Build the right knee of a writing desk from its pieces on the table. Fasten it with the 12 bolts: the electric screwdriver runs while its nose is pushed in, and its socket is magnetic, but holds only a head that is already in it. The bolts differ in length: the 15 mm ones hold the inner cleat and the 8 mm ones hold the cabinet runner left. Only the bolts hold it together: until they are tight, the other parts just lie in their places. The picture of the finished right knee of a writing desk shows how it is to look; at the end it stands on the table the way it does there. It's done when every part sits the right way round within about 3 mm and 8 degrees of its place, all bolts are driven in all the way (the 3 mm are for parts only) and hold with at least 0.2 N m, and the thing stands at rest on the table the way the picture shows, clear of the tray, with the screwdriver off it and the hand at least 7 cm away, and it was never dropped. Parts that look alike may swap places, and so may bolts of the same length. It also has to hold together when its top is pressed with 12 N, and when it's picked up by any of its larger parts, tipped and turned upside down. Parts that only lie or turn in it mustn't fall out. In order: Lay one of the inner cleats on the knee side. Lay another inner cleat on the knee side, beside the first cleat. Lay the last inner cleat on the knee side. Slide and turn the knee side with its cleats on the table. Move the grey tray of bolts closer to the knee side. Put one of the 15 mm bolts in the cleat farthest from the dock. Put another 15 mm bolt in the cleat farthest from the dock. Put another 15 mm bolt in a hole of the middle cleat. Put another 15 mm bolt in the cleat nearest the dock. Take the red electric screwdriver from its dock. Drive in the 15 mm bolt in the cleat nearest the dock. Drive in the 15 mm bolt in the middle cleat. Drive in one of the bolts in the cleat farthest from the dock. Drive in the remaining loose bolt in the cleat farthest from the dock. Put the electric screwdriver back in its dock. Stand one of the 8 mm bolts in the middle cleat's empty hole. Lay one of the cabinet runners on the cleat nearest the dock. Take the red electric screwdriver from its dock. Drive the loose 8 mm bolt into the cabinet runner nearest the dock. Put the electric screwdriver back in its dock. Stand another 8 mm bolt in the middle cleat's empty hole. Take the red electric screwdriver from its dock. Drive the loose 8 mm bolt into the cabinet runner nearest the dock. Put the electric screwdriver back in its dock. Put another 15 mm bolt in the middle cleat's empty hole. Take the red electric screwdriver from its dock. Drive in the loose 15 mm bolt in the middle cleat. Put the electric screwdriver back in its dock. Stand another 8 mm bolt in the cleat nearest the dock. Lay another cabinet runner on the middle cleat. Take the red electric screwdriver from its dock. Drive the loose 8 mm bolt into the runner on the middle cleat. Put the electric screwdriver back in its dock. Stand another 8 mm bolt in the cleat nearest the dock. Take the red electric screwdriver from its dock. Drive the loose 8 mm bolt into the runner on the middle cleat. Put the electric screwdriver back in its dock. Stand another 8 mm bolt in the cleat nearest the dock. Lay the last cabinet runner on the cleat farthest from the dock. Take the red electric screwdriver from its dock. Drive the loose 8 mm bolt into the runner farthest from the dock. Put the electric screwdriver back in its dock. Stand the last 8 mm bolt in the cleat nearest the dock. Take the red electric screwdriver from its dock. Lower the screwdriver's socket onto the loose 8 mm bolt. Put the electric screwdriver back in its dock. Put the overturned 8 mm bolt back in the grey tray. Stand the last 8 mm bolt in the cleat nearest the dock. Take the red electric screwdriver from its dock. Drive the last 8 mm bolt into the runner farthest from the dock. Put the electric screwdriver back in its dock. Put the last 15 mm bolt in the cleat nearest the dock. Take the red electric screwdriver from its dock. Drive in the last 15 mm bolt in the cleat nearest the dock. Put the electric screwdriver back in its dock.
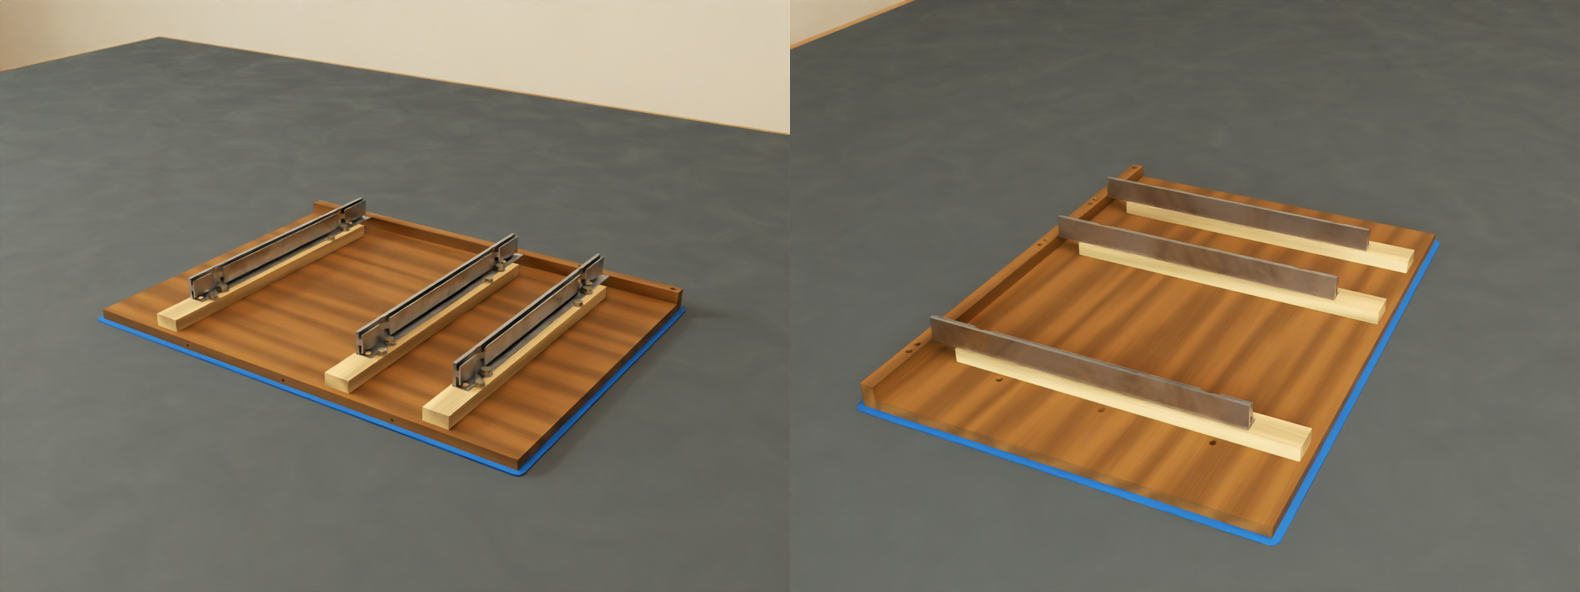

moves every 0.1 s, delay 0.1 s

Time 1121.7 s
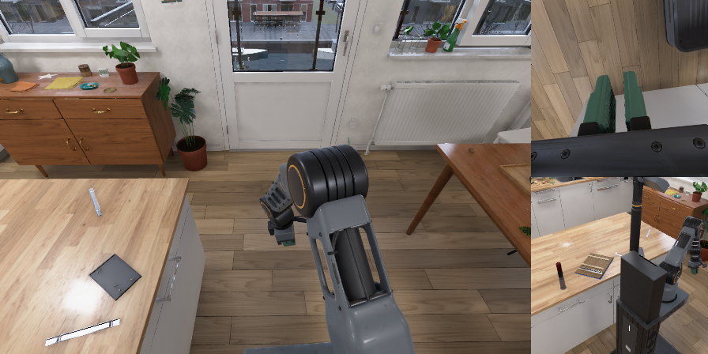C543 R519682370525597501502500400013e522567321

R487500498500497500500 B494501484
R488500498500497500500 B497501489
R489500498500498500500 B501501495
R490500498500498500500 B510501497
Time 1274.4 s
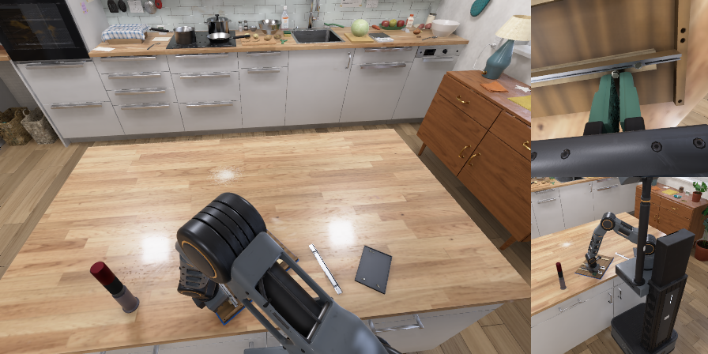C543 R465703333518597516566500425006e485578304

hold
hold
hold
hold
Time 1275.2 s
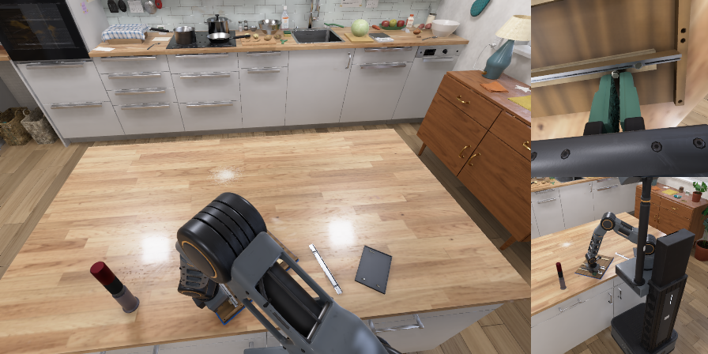C543 R465703333517597516566501425006e485578304

R501502500
hold
hold
hold
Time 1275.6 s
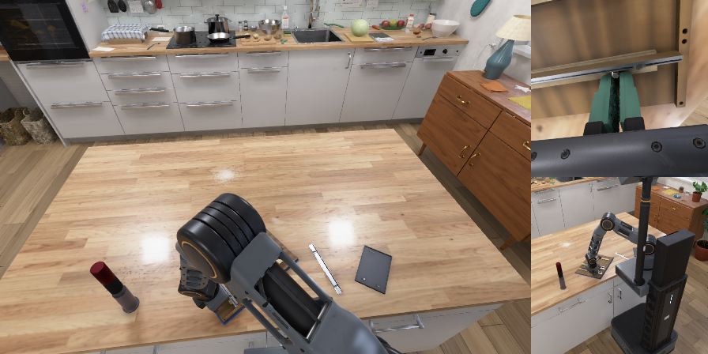C543 R465704333517597516566501425006e485578304

hold
hold
hold
hold
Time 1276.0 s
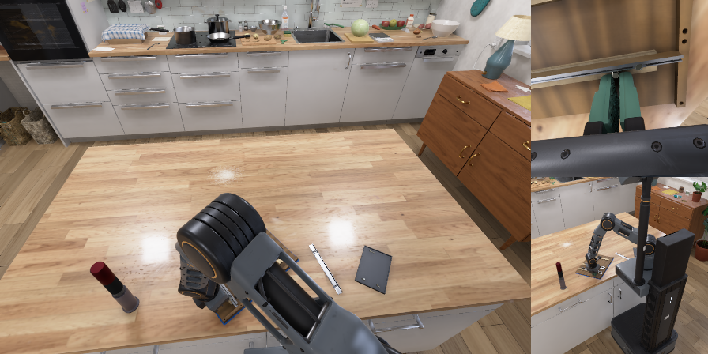C543 R465704333517597516566501425006e485578304

hold
R501500500500500500515
R501500500500500500507
hold
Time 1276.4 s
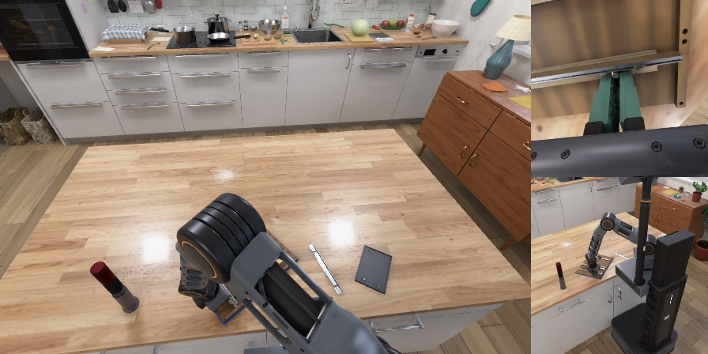C543 R465704333517597516566501425006e485578304

hold
hold
R499500500
hold
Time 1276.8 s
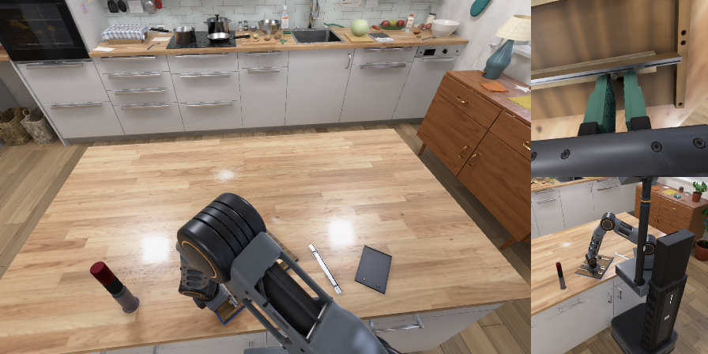C543 R465704333517597516566501425013e485578304

hold
hold
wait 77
R500497499
R498490498
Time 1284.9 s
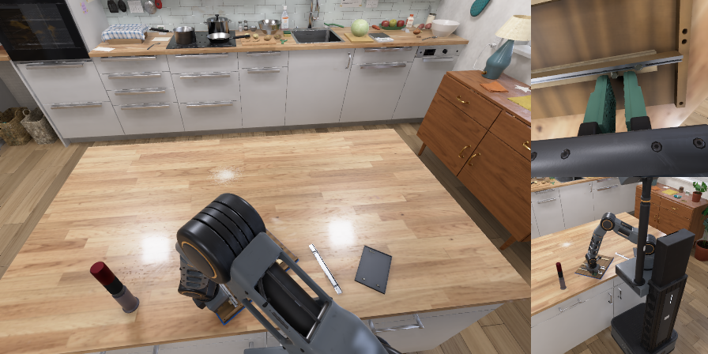C543 R465704333517597516566501425013e485578304

R495482497500500500540
R492474496499501500540
R485468498499501501540
R476464502498501503540
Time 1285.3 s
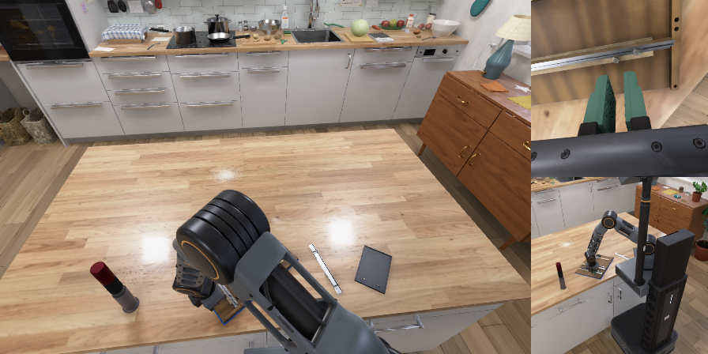C543 R464698332517597516566501425013e487573301

R469462506496501504540
R466462507495501505539
R465462507495501506500
R467463506495501507500
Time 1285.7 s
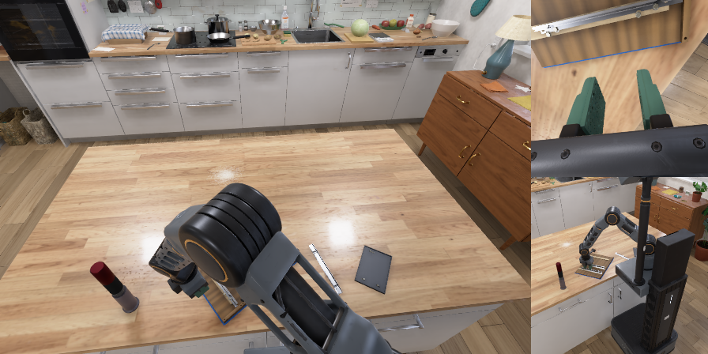C543 R451680334512599511565500424040e490566297

R468463506494502508500
R468463506494502508500
R466462506494502508500
R465463505494502508500
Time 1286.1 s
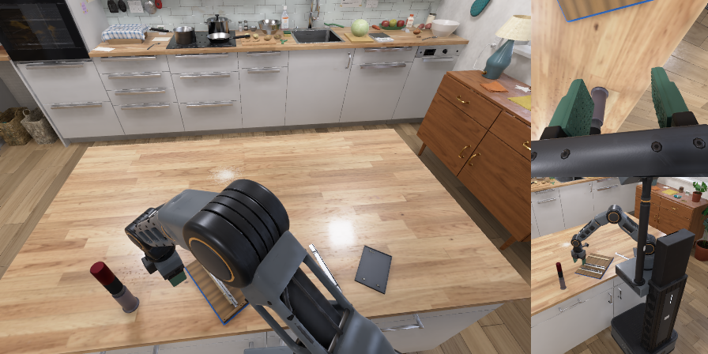C543 R436664336501600502563501422061e492564296

R465465505494501507500
R465465504494501507500
R462468500494502507500
R457474494495502507500
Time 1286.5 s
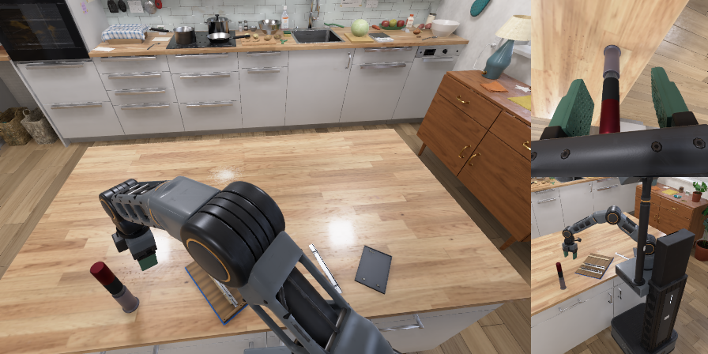C543 R421648338490599493561501421061e490566297

R455485487495501506500
R458496480496501505500
R466504480497501504500
R477507484
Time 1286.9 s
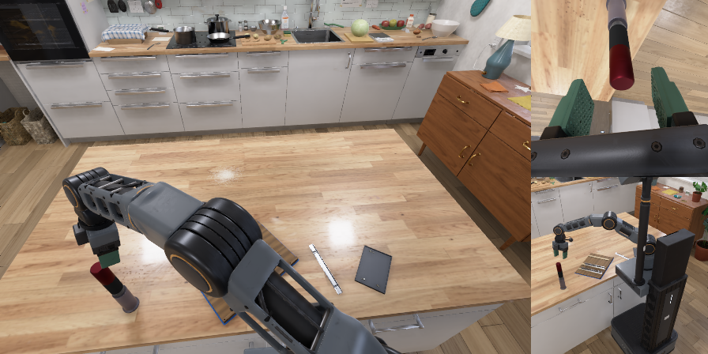C543 R404640334482597487559500419061e483575297

R487507491
R495503496
hold
hold
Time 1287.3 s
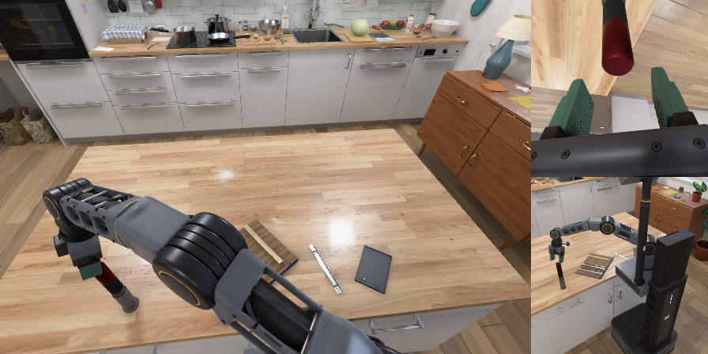C543 R395642328480597485559500419061e479580296

hold
hold
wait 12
R500502500500500500492
R501509501
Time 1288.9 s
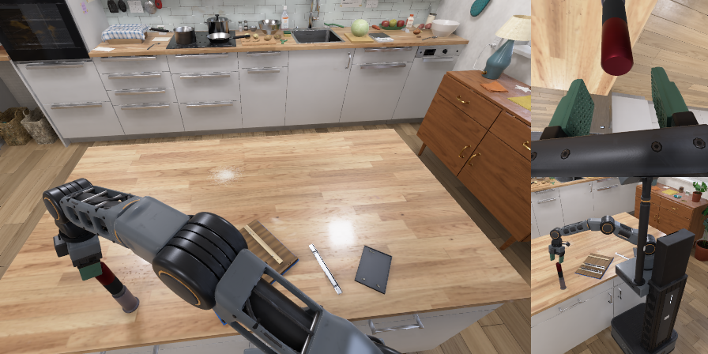C543 R395642328479597485559500419061e479579296

R501519501
R501528499
R501532498
R500529499
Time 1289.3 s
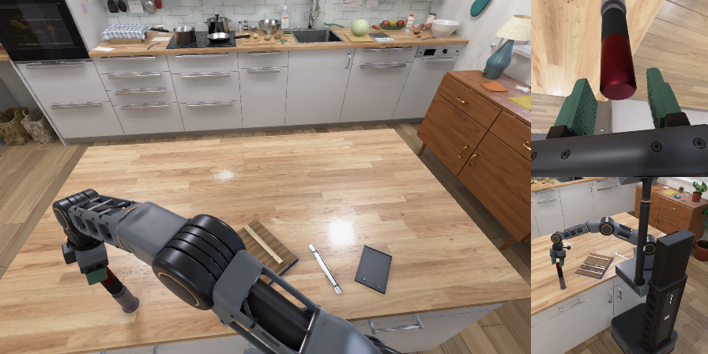C543 R396652328479597485559500419053e478581296

R500522501
R500514501
R501508501
hold
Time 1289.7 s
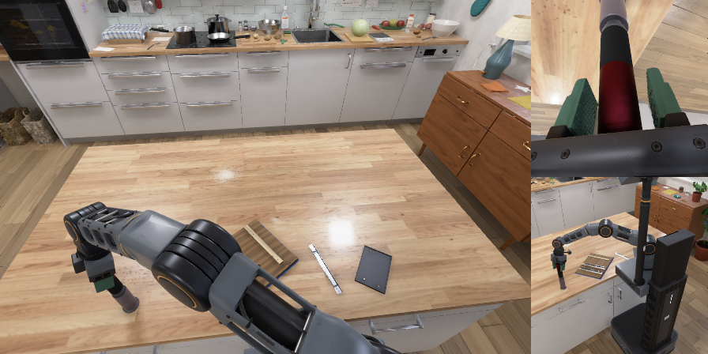C543 R396661328479597485559500419053e476585297

hold
R500500500500500501460
R500500500500500501460
R500500500500500500460
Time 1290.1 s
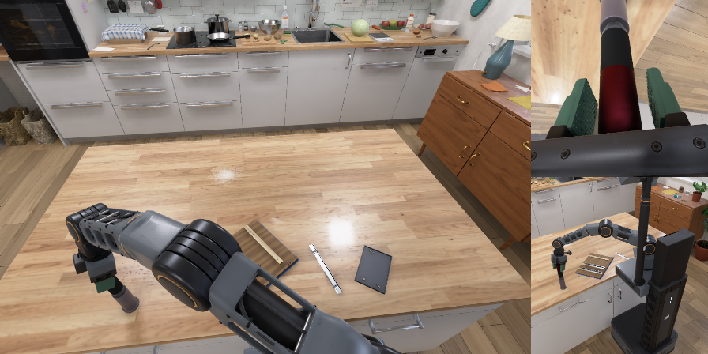C543 R396661328479597485559500419053e477585298

R500499500500500500460
R500500500500500500460
hold
hold
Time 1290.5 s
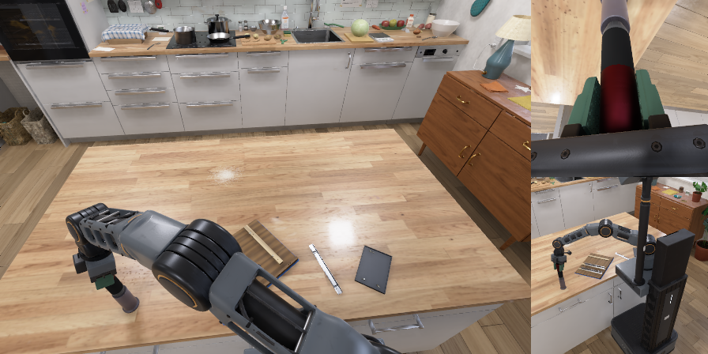C543 R396661328478597485559501419034e477585298

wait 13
R501496500
R501488500
R501477500
R501467499
R501463499
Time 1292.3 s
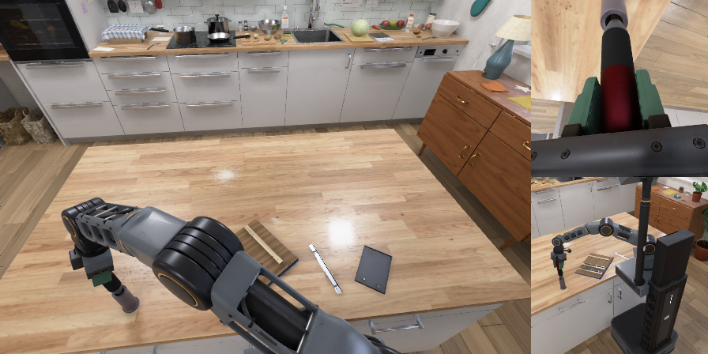C543 R396655328479597485559500419034e477583297

R500461501
R500462502
R499462502
R501461500
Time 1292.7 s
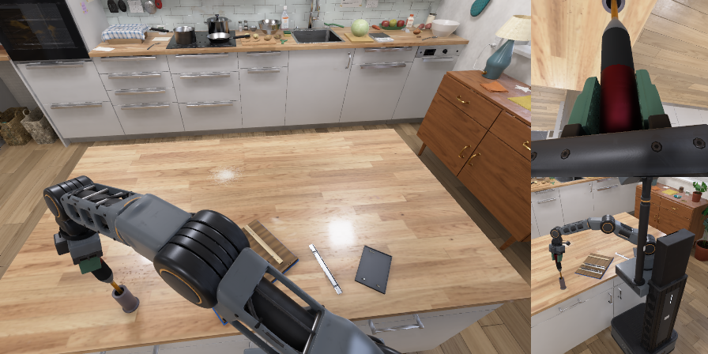C543 R396639329479597485559500419034e480578296

R509465500500499500500
R520475501
R534492503500499500500
R545506505500498500500
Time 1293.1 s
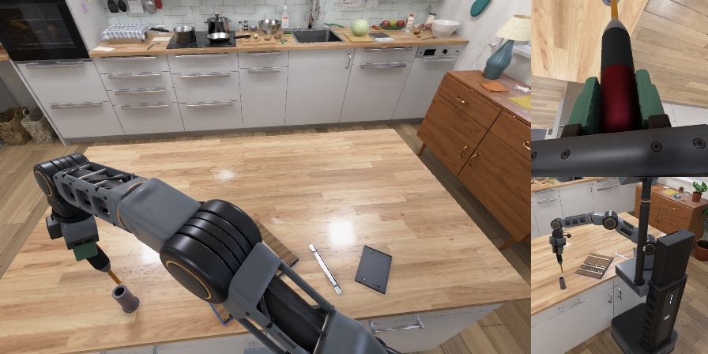C543 R402627329479597485559501420034e484572295

R549512506
R549512506500498499500
R548512503500498499500
R548512502500498499500
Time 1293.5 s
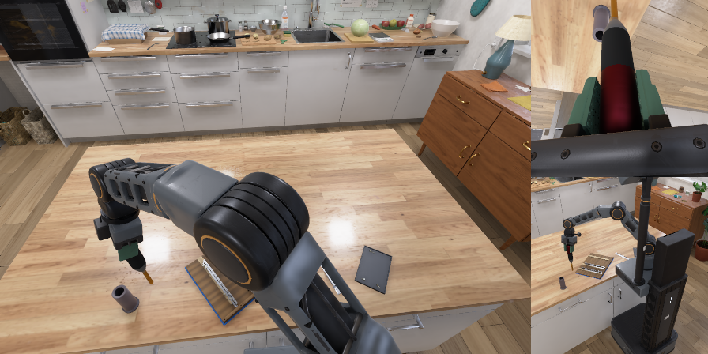C543 R422632331479597485562501421034e497558293

R548511504500498500500
R549512506499498500500
R549513504499498499500
R547513503
